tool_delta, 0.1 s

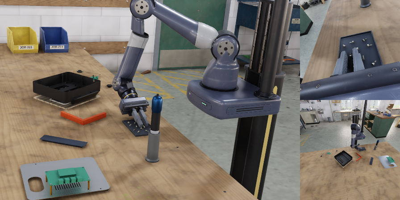R 22 647 1546, 44 46 -77, -87 0 -50, 15. Base. Camera 664, 3 33 94, 100 -8 0

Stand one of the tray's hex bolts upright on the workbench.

R500501500500499500496 B500500500
